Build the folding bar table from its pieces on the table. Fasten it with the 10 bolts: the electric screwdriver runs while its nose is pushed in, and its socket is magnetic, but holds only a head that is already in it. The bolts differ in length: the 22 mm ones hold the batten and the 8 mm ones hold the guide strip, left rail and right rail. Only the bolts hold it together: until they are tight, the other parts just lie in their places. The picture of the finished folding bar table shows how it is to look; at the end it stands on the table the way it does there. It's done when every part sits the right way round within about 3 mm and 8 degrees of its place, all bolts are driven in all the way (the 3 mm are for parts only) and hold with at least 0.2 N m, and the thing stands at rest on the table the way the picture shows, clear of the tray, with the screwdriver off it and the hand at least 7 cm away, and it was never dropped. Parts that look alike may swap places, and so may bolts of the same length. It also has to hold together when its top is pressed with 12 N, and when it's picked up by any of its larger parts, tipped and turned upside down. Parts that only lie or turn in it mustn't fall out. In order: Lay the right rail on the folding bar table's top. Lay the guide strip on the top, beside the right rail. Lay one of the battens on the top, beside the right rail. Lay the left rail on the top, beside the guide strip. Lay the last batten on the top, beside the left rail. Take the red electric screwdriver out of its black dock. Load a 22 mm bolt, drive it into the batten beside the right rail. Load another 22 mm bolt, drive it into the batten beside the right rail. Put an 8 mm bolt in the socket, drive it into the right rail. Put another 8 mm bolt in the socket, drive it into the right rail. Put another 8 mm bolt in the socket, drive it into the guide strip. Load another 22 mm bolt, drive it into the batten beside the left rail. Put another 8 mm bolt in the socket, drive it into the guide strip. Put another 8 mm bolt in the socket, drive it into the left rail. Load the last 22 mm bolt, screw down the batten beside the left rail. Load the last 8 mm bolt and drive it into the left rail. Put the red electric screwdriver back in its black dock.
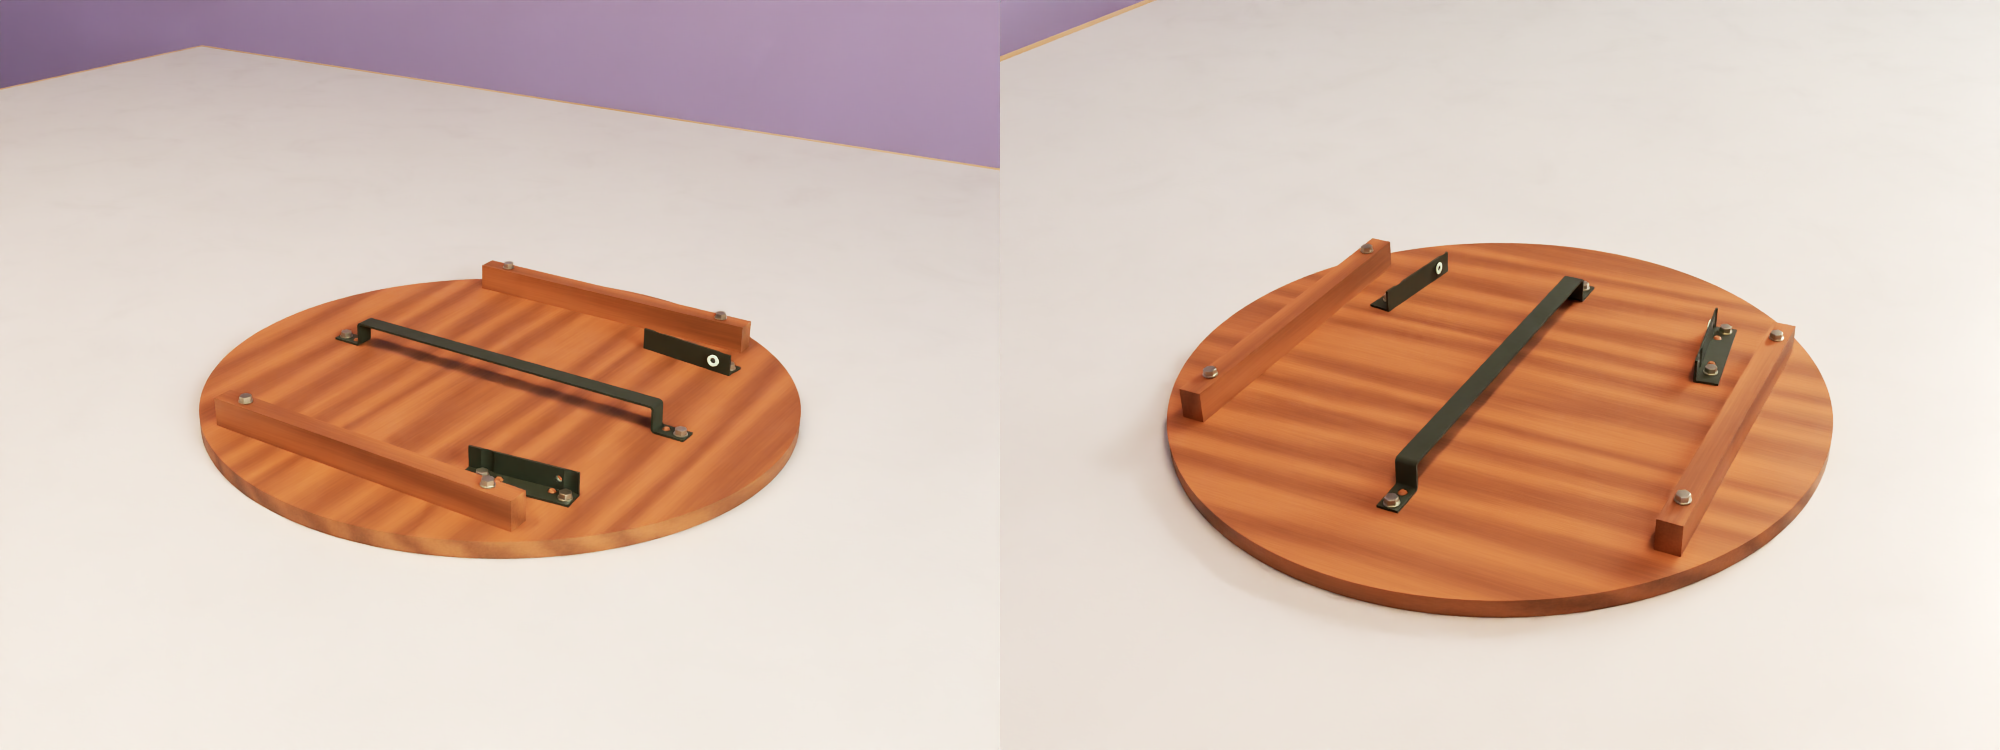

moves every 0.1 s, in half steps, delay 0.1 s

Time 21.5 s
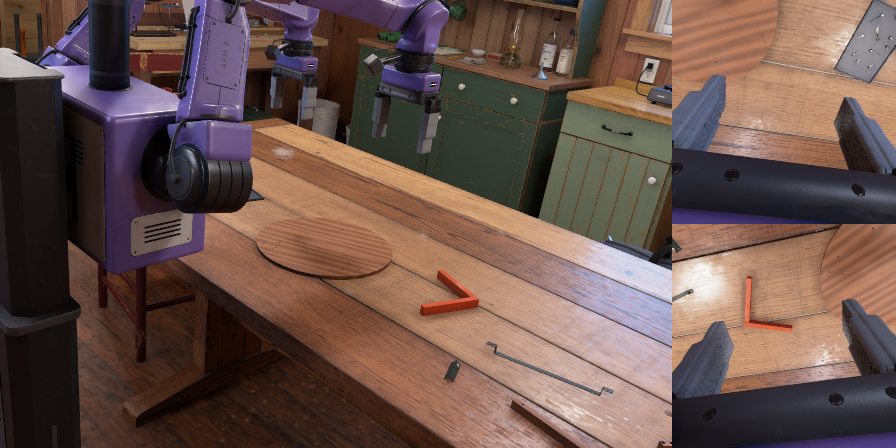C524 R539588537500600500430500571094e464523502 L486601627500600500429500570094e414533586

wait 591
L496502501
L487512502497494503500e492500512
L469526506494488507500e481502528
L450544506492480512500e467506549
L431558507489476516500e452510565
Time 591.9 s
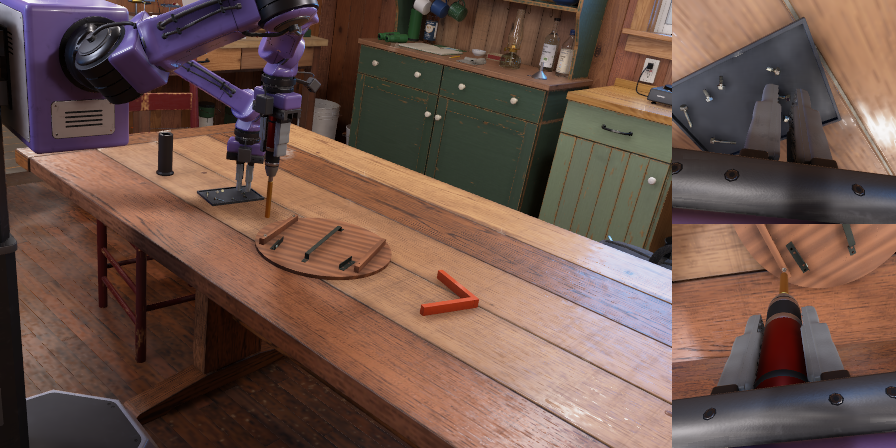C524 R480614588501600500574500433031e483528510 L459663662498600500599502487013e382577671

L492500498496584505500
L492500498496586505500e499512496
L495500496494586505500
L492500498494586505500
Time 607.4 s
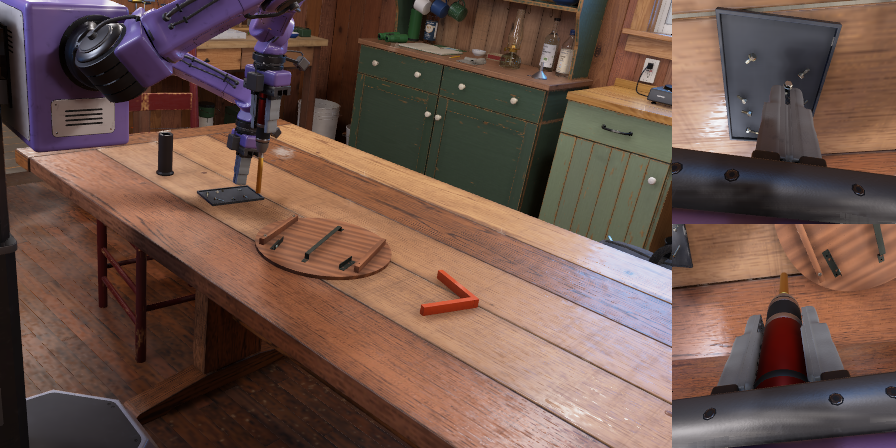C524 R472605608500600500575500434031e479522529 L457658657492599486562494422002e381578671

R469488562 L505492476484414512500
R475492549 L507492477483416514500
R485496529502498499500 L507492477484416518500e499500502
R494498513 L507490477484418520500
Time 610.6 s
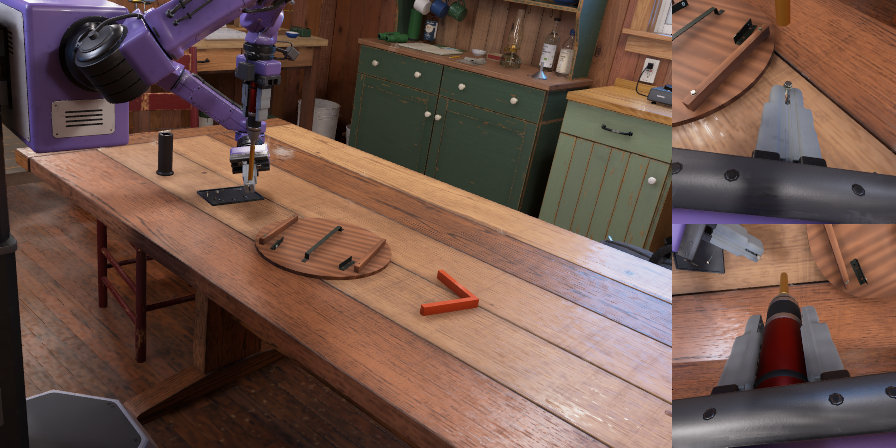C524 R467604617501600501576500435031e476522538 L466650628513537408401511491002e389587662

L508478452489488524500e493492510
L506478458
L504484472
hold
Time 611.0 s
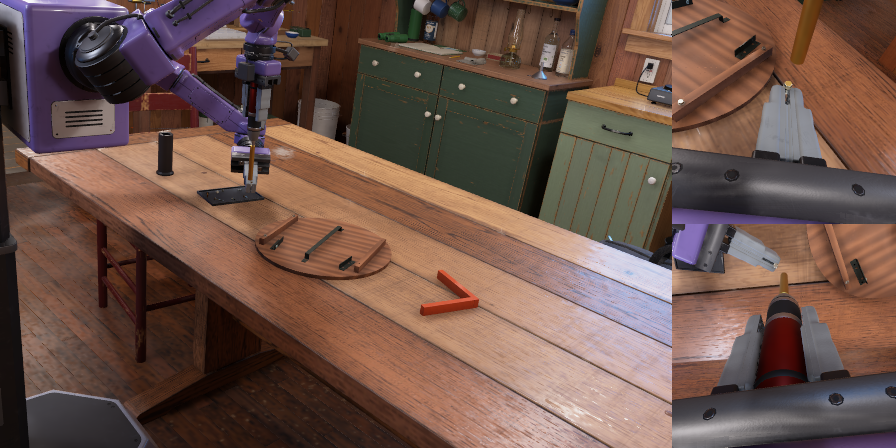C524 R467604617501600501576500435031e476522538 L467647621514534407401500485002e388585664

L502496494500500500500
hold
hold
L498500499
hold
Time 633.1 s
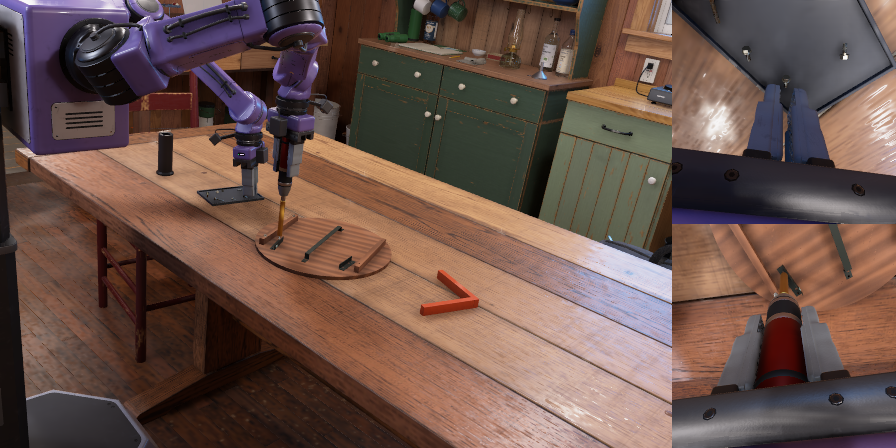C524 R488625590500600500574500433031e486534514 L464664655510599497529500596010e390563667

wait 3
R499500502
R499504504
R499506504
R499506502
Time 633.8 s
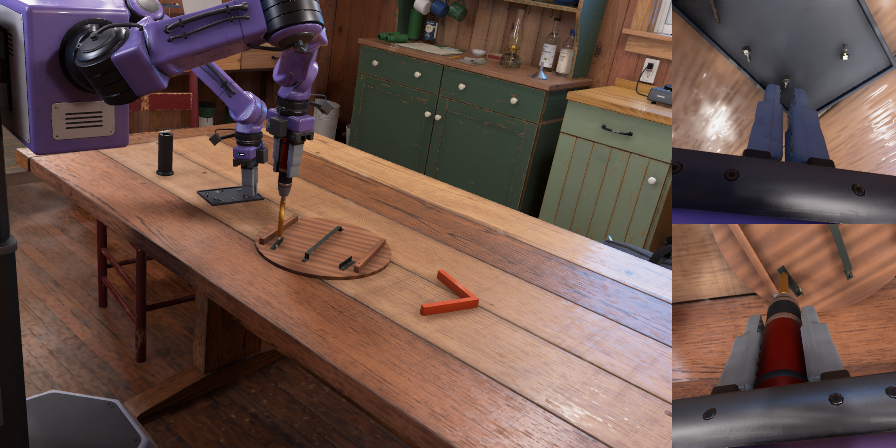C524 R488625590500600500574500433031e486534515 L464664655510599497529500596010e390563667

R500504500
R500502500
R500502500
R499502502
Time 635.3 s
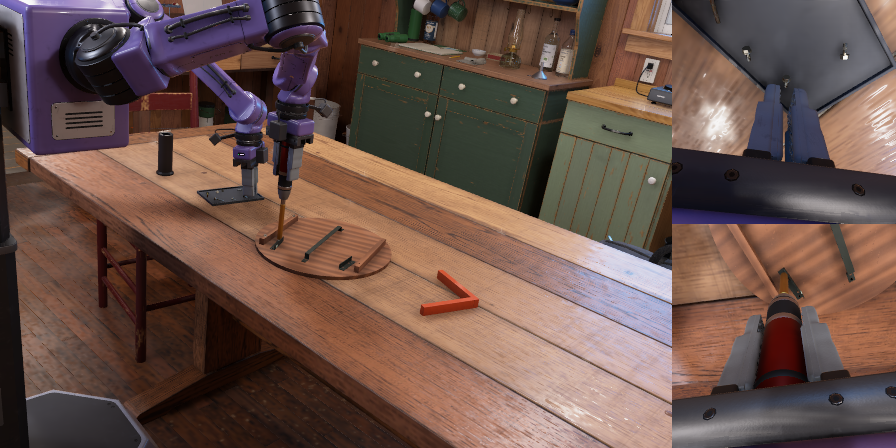C524 R488627590500600500574500433031e486535515 L464664655510599497529500596010e390563667

hold
R500498500 L500500500
hold
R498500499
R498502499
R498504499
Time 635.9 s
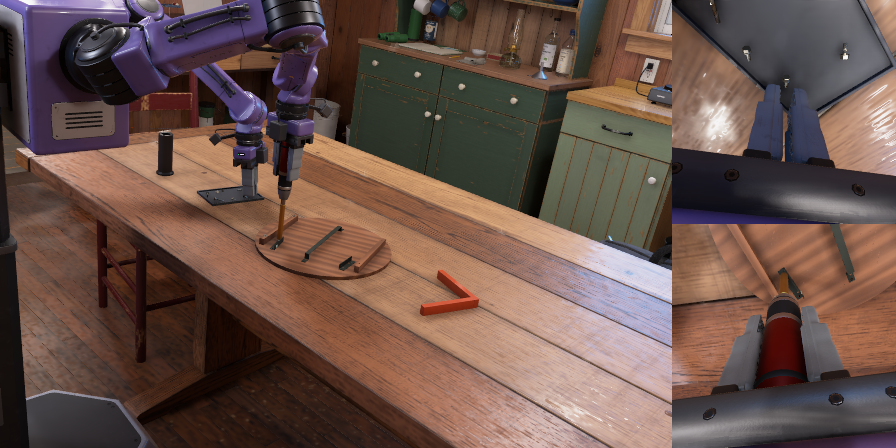C524 R488627590501600500574500433031e486535515 L465664655510599497529500596010e390563667

hold
R500502500
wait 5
R499502502
hold
hold
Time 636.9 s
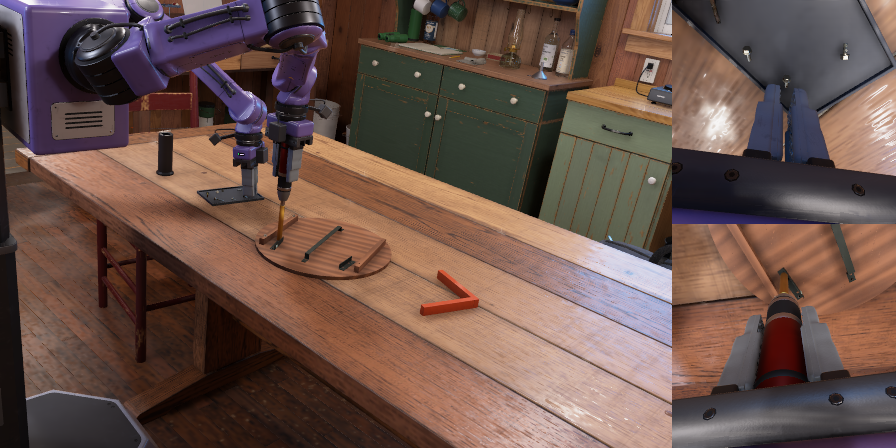C524 R488628590501600500574499433031e486535515 L464664655510599497529500596010e390563667

R502504501
hold
hold
R499504502
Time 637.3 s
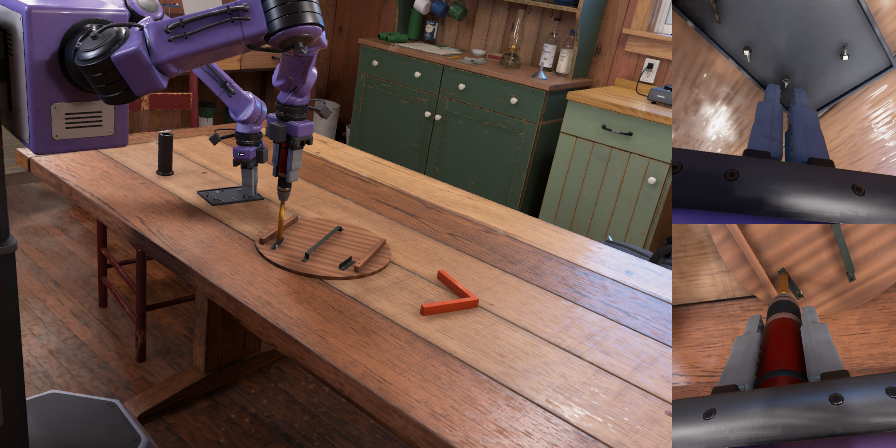C524 R488628590500600500574500433031e486535515 L464664655510599497529500596010e390563667

R501504502
hold
R501504502
hold
R499506502
hold
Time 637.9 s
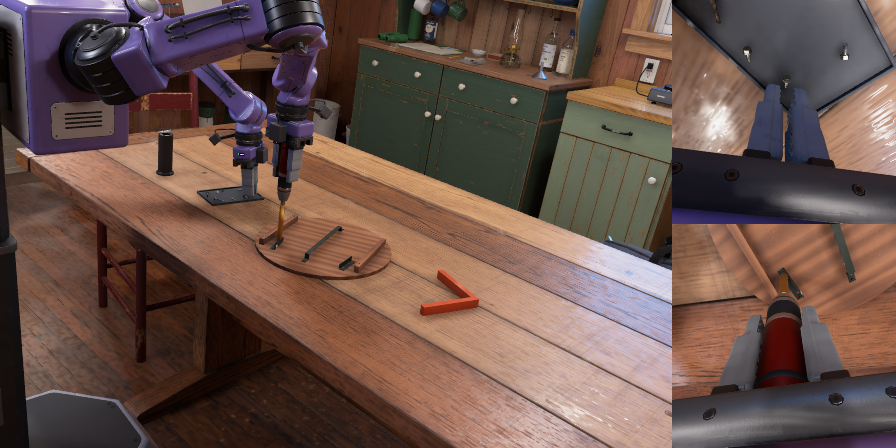C524 R488628590500600500574499433031e486535516 L464664655510599497529500596010e390563667

R500506500
hold
R501506502
hold
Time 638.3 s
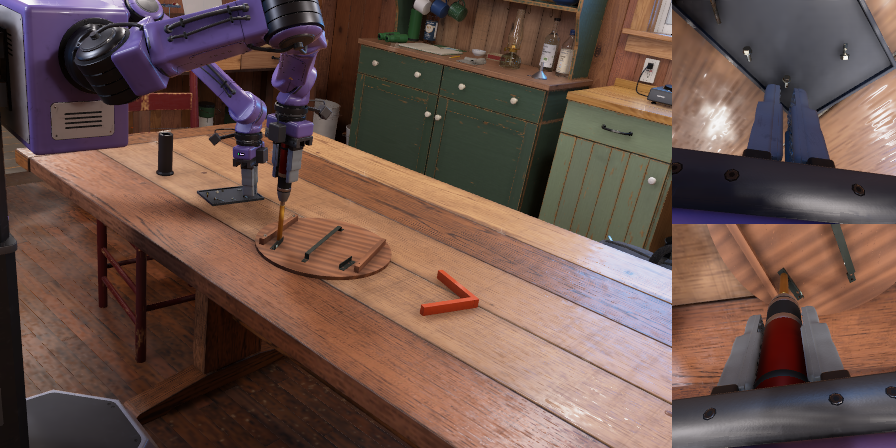C524 R488628590501600500574499433031e486535515 L464664655510599497529500596010e390563667

hold
R499506502
hold
hold
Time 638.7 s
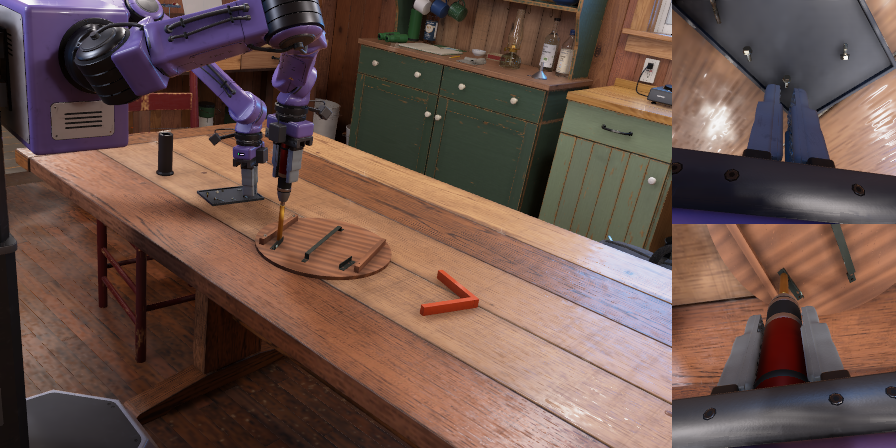C524 R488628590501600499574499433031e486535516 L464664655510599497529500596010e390563667

R500506500
hold
hold
hold
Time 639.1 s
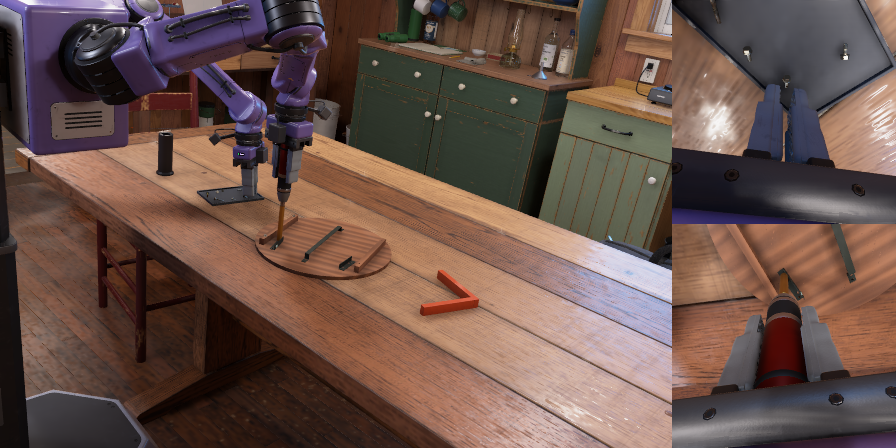C524 R488628590501600500574499433031e486535516 L464664655510599497529500596010e390563667

hold
hold
hold
R499506502
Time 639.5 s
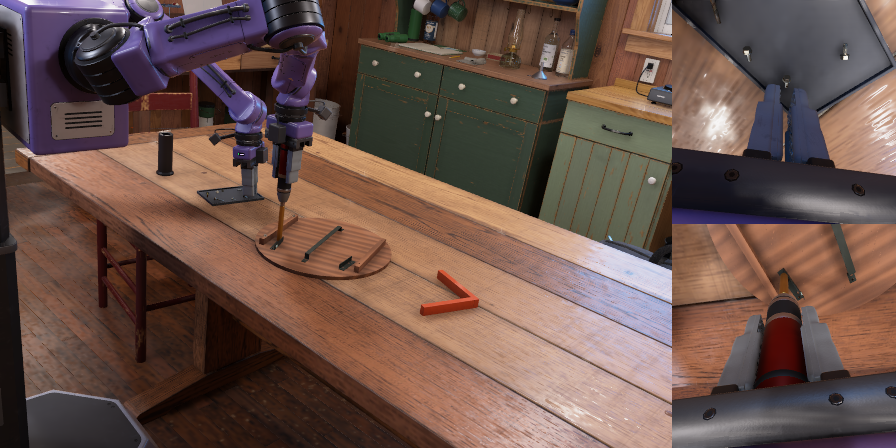C524 R488628590501600500574499433031e486535516 L464664655510599497529500596010e390563667

hold
hold
R501506502
hold
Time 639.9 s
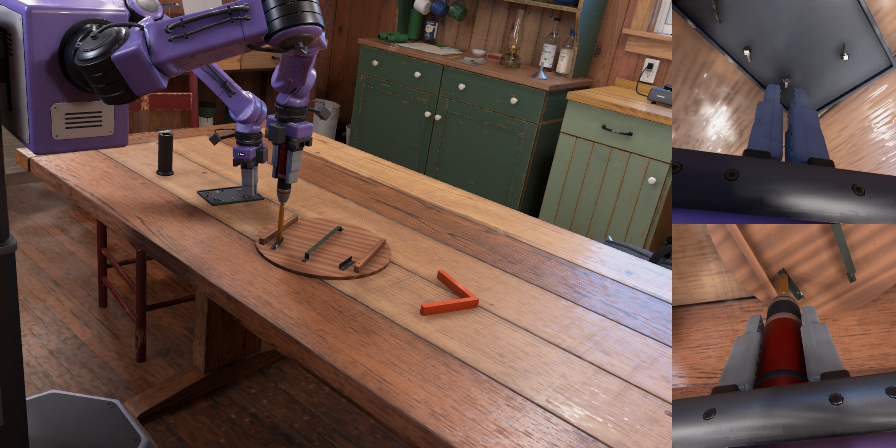C524 R488629590501600500574499433031e486535516 L464664655510599497529500596010e390563667

hold
R500506500
hold
R500506500
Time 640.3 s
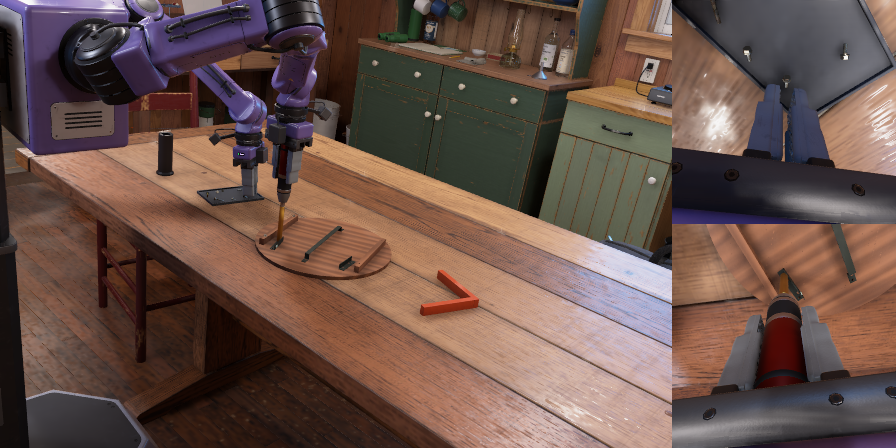C524 R488629590501600500574499433031e486535516 L464664655510599497529500596010e390563667

hold
hold
R502506501
hold
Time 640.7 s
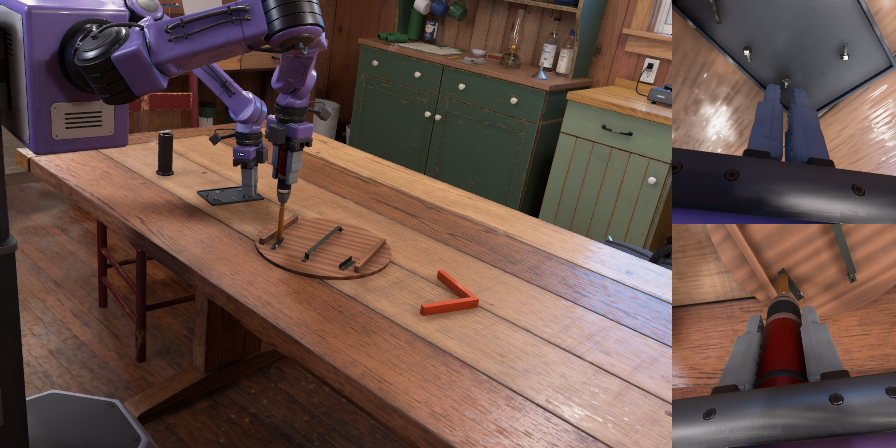C524 R488629590501600500574499433031e486536516 L464664655510599497529500596010e390563667

R501508502
R499508502
hold
hold
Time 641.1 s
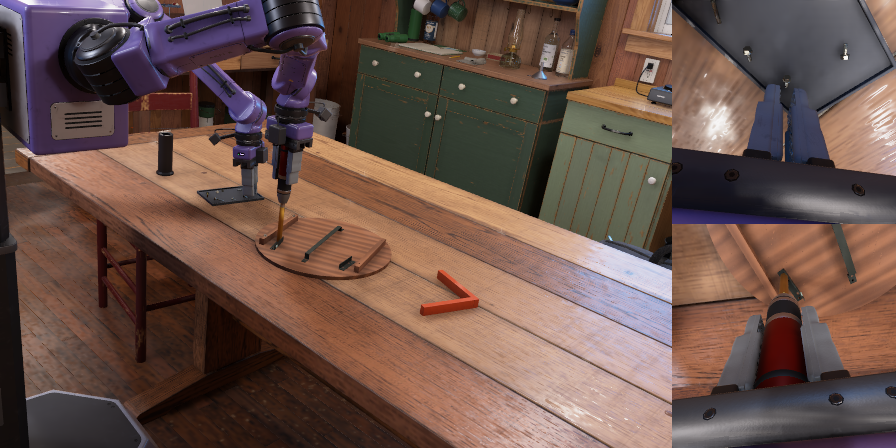C524 R488629590501600500574499433031e486536516 L464664655510599497529500596010e390563667

hold
hold
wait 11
R501502502
R501498502
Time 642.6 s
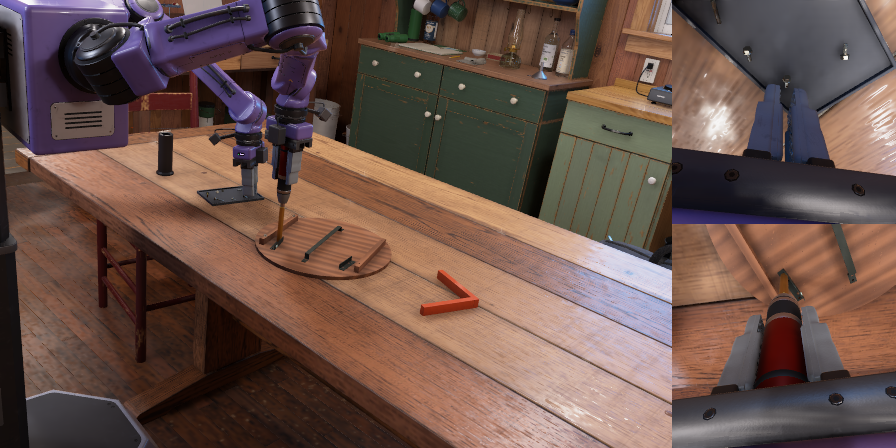C524 R488629590501600500574499433031e486536516 L464664655510599497529500596010e390563667

R495498509497500497500
R486498519488500490500
R478502533478500483500
R471506542469500478500
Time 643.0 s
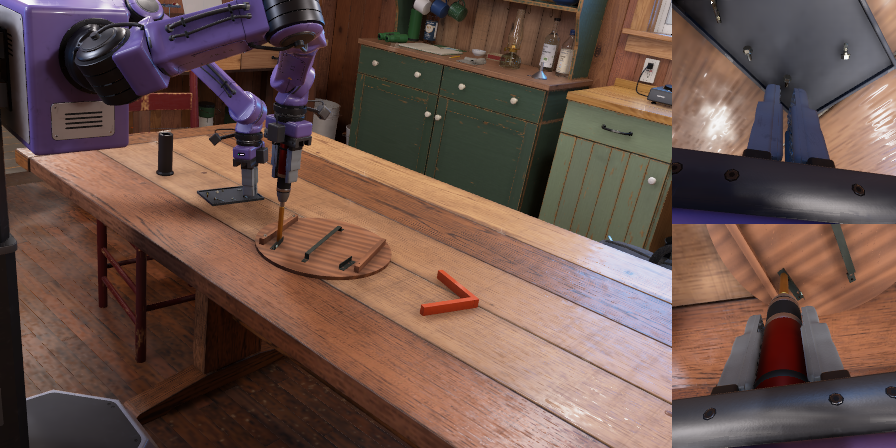C524 R487628592504600495574494433031e485533523 L465664655510599497529500596010e390563667

R468510547466500475500
R468512545466500475500
R472510538473500480500
R480506527482500484500
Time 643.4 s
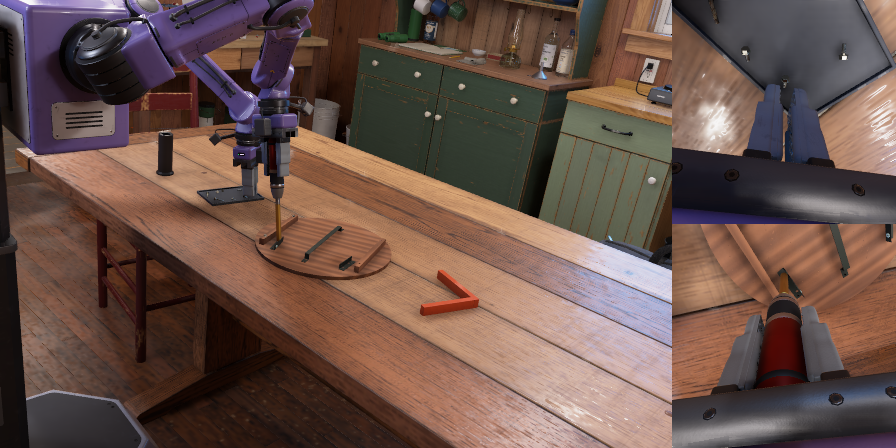C524 R482630600517595474571470437031e477530547 L464664655510599497529500596010e390563667

R484498518e484506541
R490490512497498497500
R496480507502500501500
R499474502503500503500
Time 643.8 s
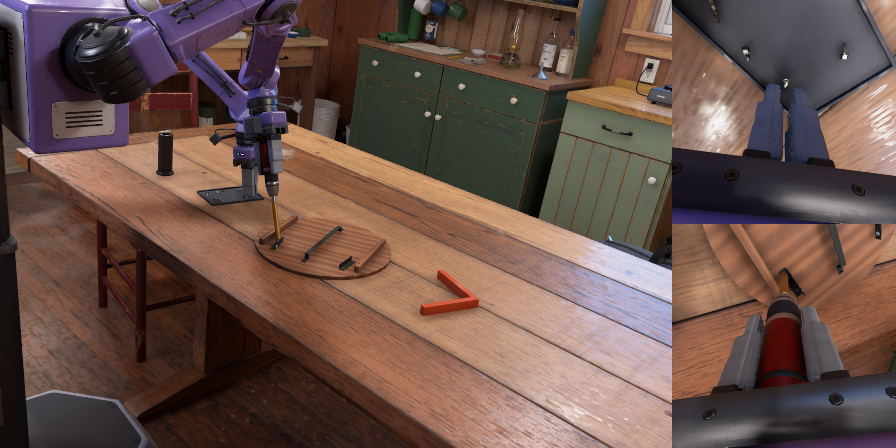C524 R479630603522592468570462439031e475530552 L464664655510599497529500596010e390562667

R504468493508500507500
R512470481514500510500
R520470468521500514500
R527468458528500519500
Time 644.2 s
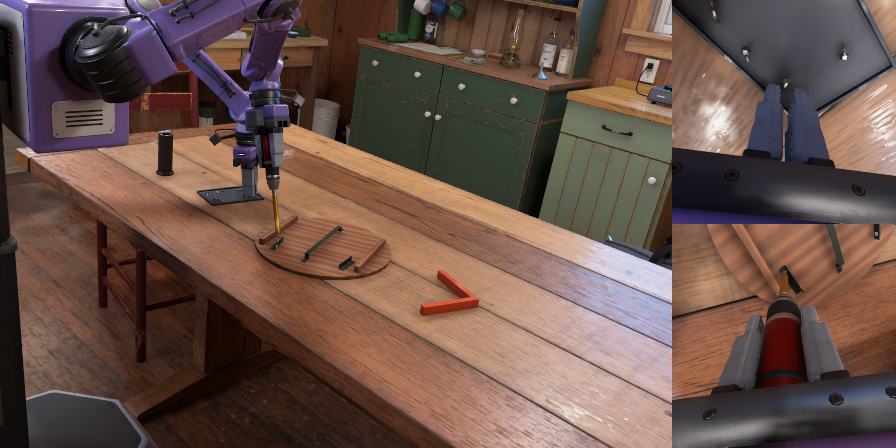C524 R480625601518595474571469437031e478528543 L464664655510599497529500596010e390562667

R532464455531500522500
R530466453531500522500
R524472459527500520500
R520478468523500515500
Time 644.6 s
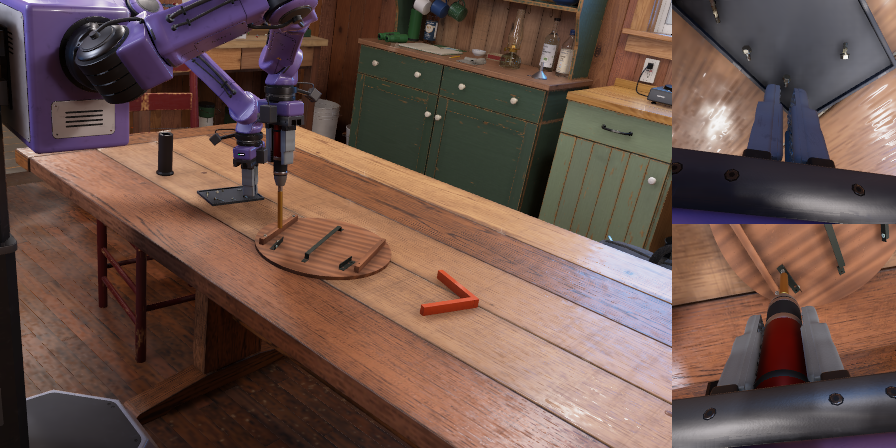C524 R486620593506599492574490433031e484529520 L465664655510599497529500596010e390562667

R512486479514500510500
hold
R501496496
hold
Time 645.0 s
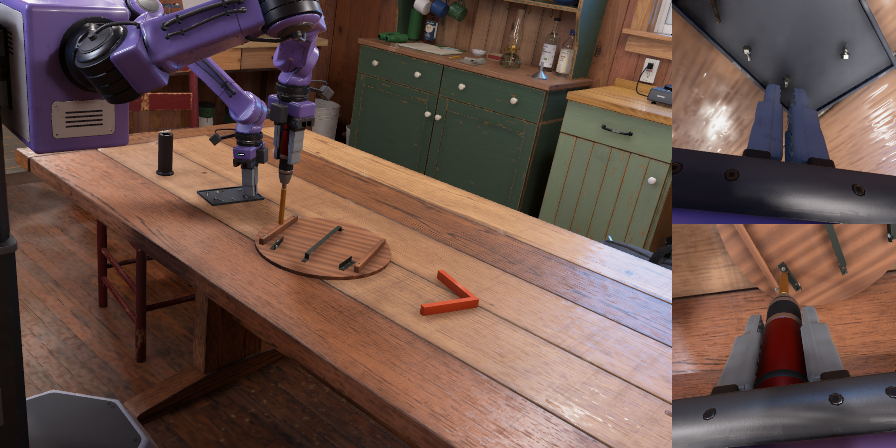C524 R488618590500600500574500433031e484531512 L465664655510599497529500596010e390562667

hold
hold
hold
hold
hold
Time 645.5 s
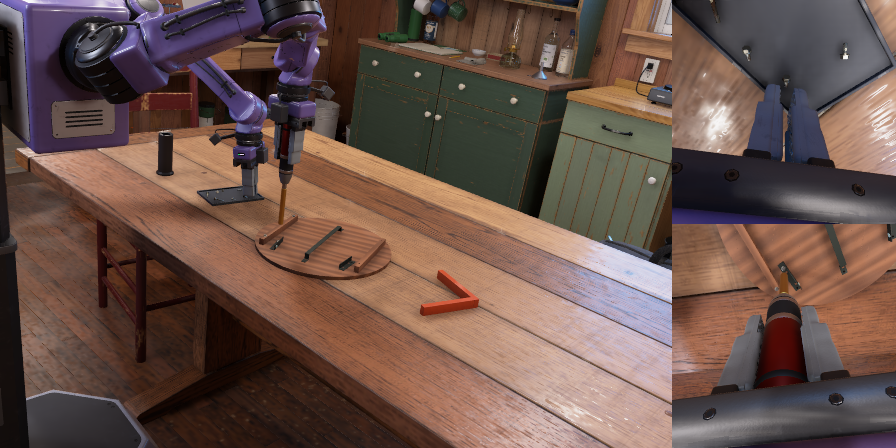C524 R488618590500600500574499433031e484531512 L465664655510599497529500596010e390562667

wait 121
L496500501501498502500
L487502502502490507500
L478504504504484514504
L474506505504480516500
L478508504504484514500
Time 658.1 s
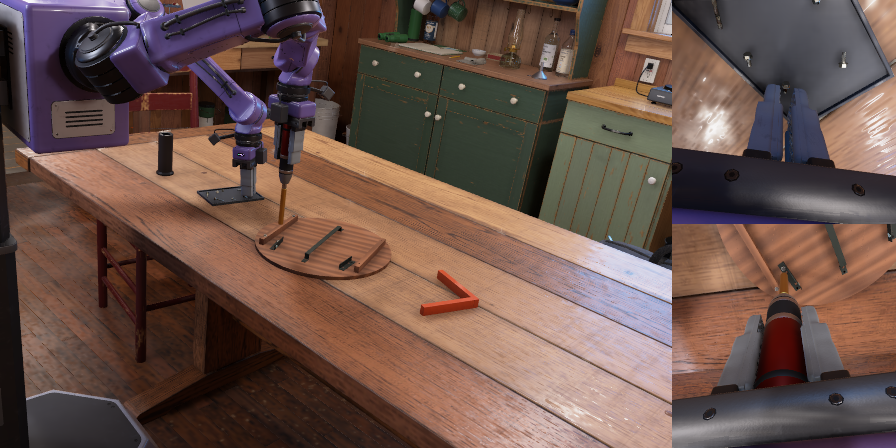C524 R488618590500600500574499433031e484531512 L462664656505600499523500597014e391562666

L484512504502490509497e503510497
L494514500
hold
hold
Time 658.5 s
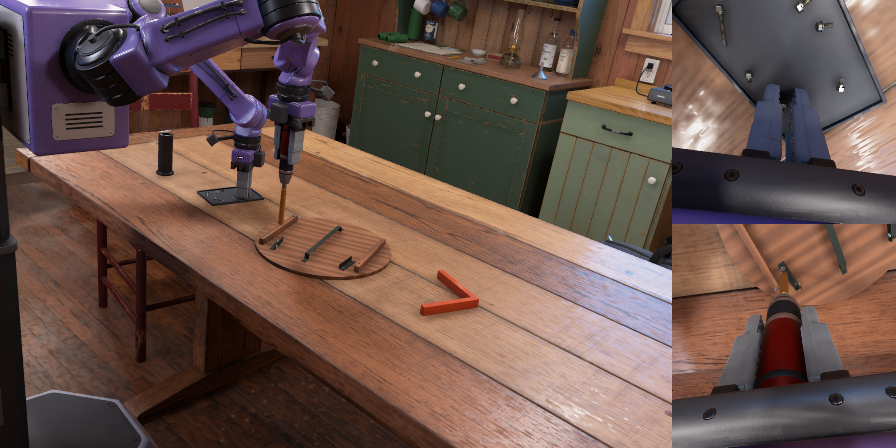C524 R488618590500600500574499433031e484532512 L460667656500600500517500598011e392563665

hold
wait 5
L498500499
L498500499500500500497
L498500499500500500509
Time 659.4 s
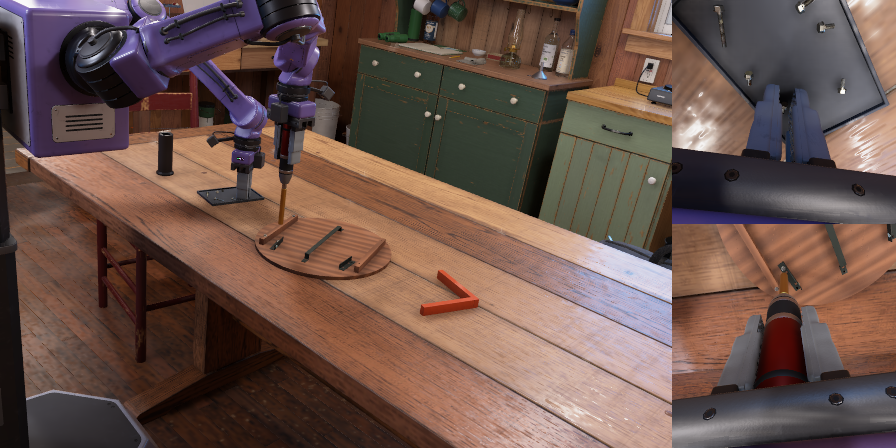C524 R488618590500600500574499433031e484532512 L460667656500600500517500598006e392563665

L500500500500500500497
L500500500500500500497
hold
hold
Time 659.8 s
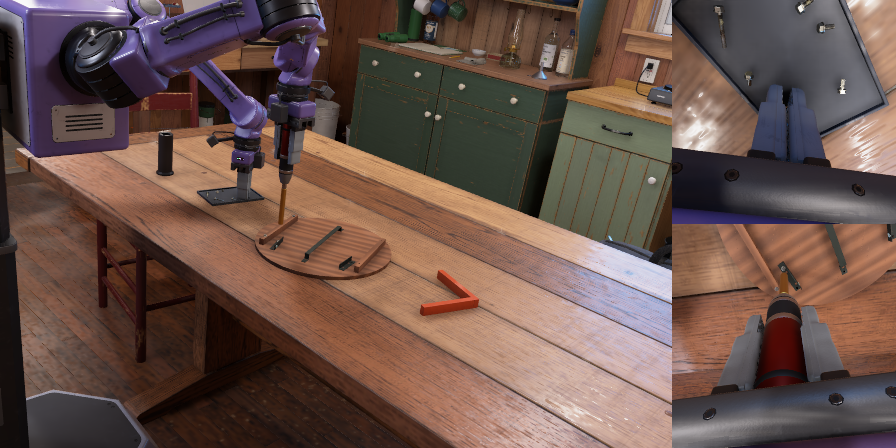C524 R488618590500600500574499433031e484532512 L460667656500600500517500598006e392563665

hold
hold
L500500500500500500496
L500500500500500500497
hold
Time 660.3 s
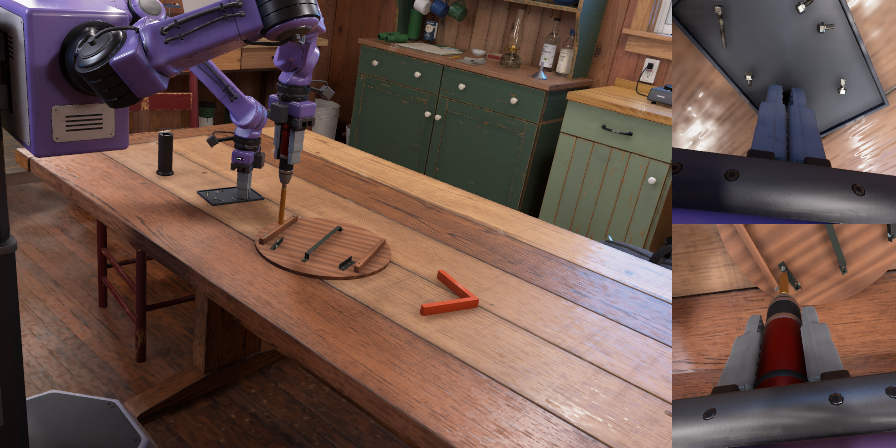C524 R488618590500600500574499433031e484532512 L460667656500600500517500598006e392563665

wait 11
L495494503
L490484505
L484484512
L480494519
L482506518
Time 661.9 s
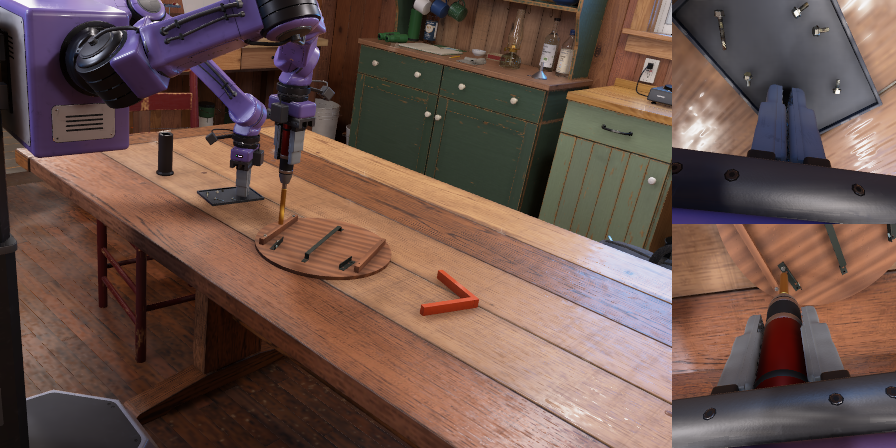C524 R488618590500600500574499433031e484532512 L458665657500600500517500598006e390561667

L490512512
L495512503
L498506501502500501505
L500502500
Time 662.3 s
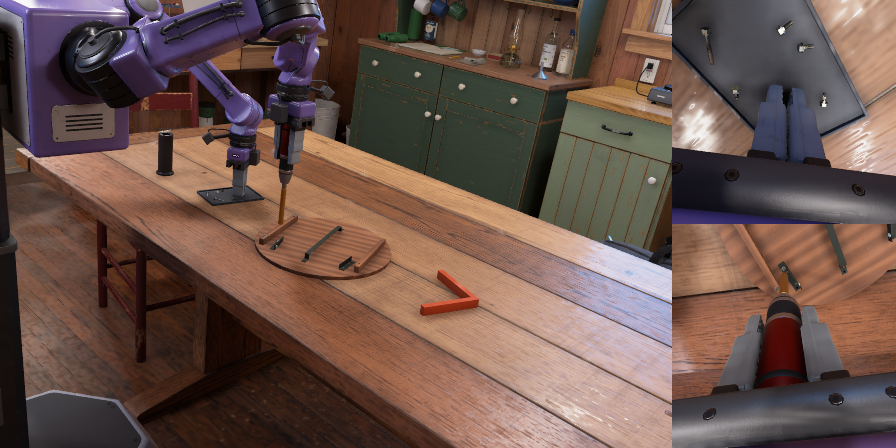C524 R488618590500600500574499433031e484532512 L456667659500600500517500598006e389562667

hold
hold
hold
hold
hold
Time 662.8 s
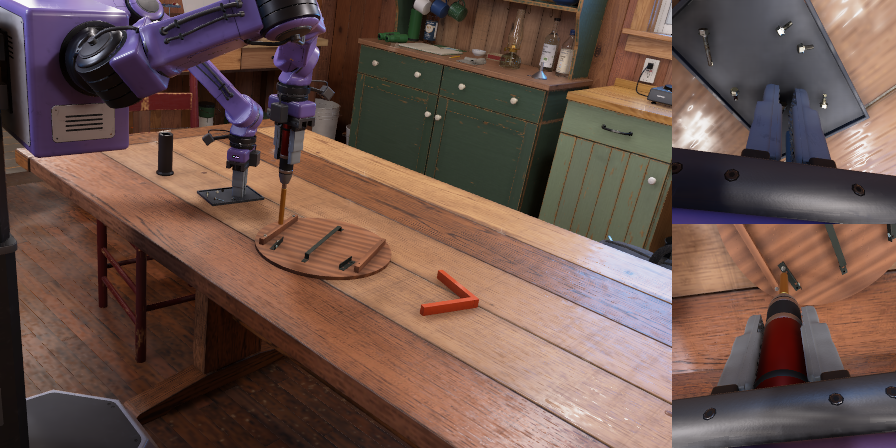C524 R488618590500600500574499433031e484532512 L457667659500600500517500598011e390562667

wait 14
L500492500
L502482499499500498503
L511478499498500493503
L521484498498500487497
L526492497496500484500
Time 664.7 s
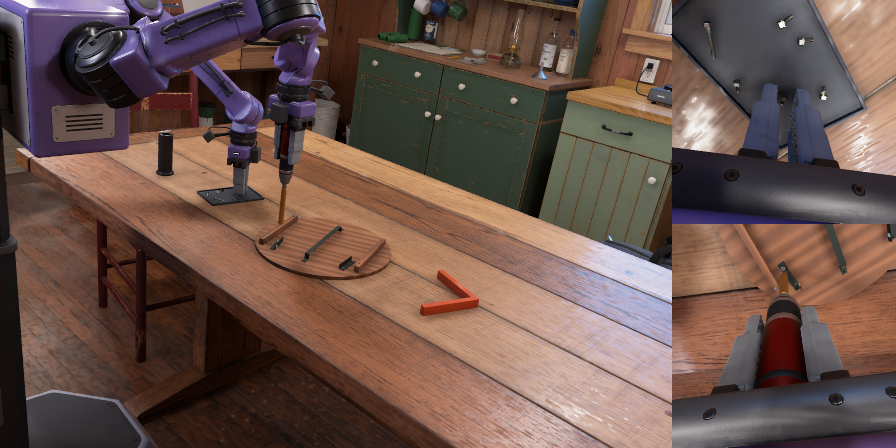C524 R488618590500600500574499433031e484532512 L458664659503600500517500598011e389560668

L524496497498500485497
L518498497499500489500
L509498498500500494504
hold
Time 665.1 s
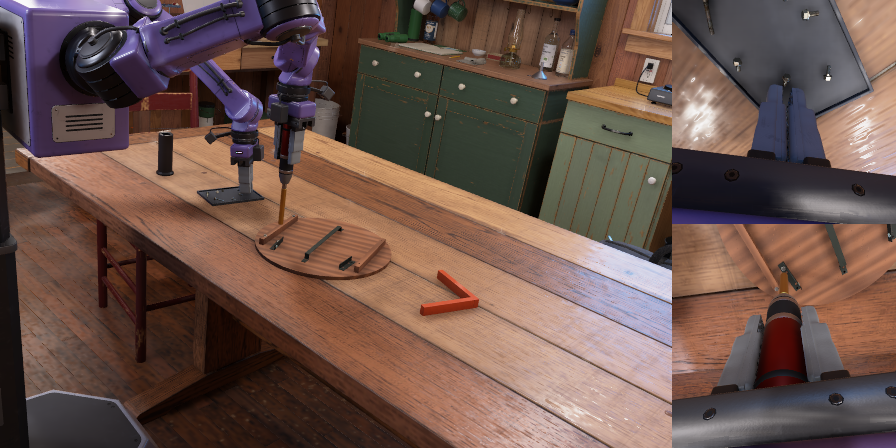C524 R488618590500600500574499433031e484532512 L462664659510599499517500598009e388560668

L500500500
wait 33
L498500499
L497506497
L497512497498502501500
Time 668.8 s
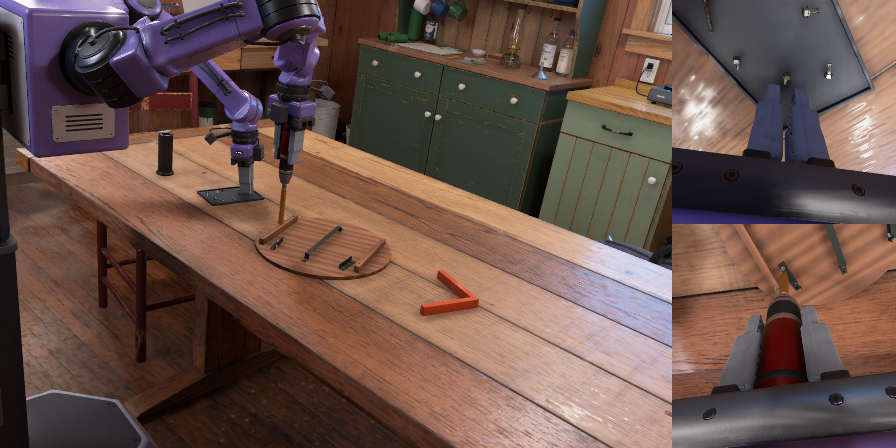C524 R488618590500600500574499433031e484532512 L462664658510599498517500598010e388560668

L497516495e499518502
L499516498500502500500
hold
hold
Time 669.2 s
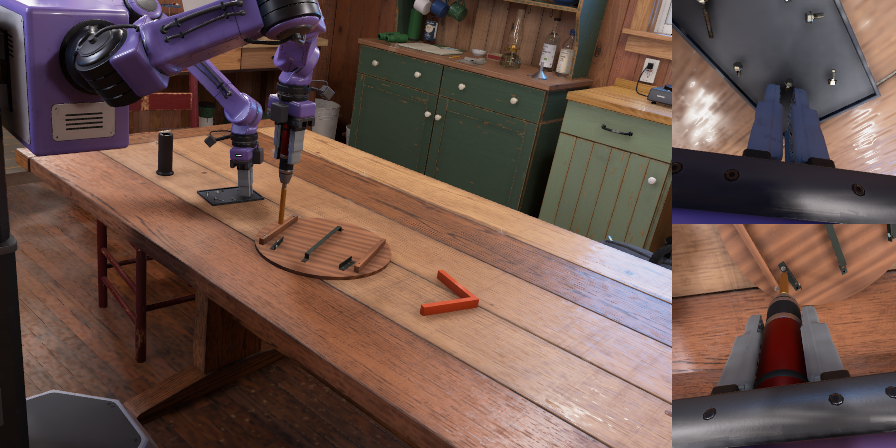C524 R488618590500600500574500433031e484531512 L461666658510599498518501598010e388562668

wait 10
L499500502
hold
L499500504
hold
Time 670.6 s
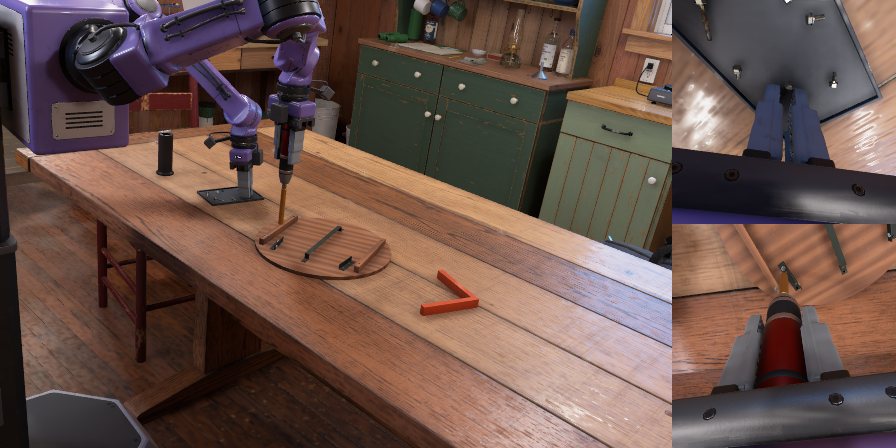C524 R488618590500600500574499433031e484531512 L461666658510599498518500598010e388562668

hold
hold
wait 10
L500500500500500500497
hold
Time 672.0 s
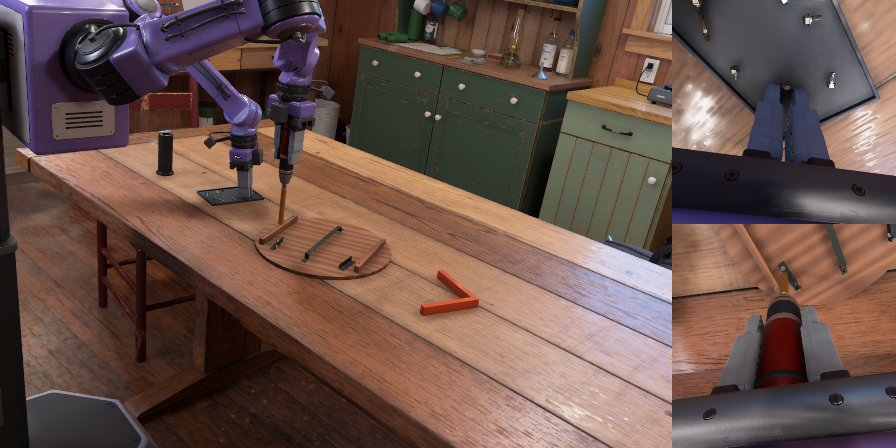C524 R488618590500600500574499433031e484531512 L461666658510599498518500598010e388562668

L498500499500500500497
hold
hold
hold
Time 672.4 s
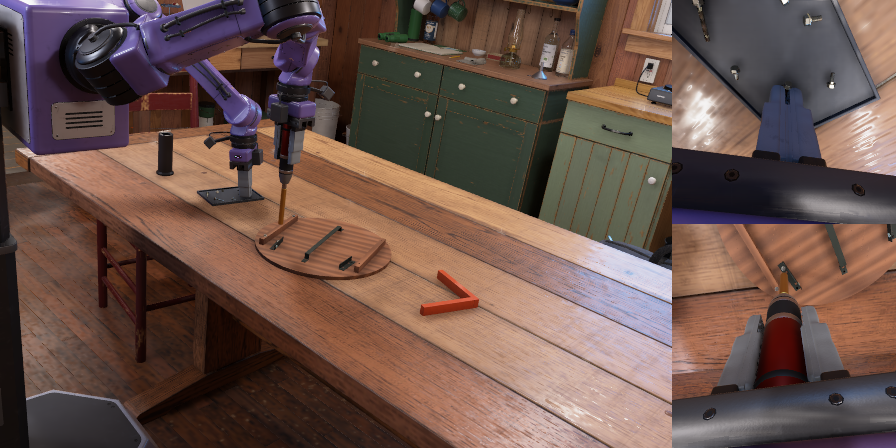C524 R488618590500600500574499433031e484531512 L461666658510599498518500598002e388562668

hold
L500500500500500500509
hold
hold
hold
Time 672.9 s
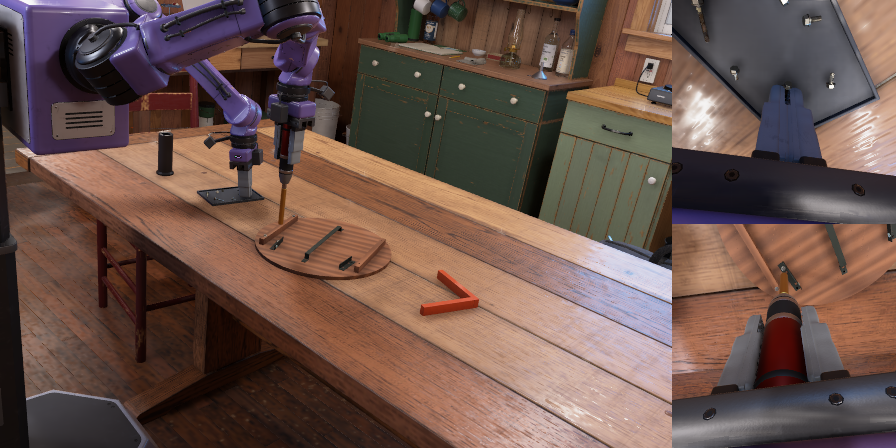C524 R488618590500600500574499433031e484531512 L461666658510599498518500598002e388562668

hold
hold
hold
hold
hold
hold
hold
hold
L500500500500500500505
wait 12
